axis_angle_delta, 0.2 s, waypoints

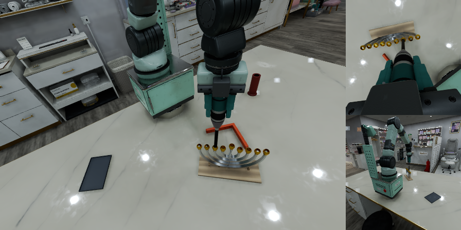R 424 -36 1050, 0 0 -100, -69 -73 1, 37. Camera 637 -253 1330, -67 29 -68, 51 84 -15

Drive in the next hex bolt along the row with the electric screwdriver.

position: 0.0 -0.2 0.0; gripper: 2.1
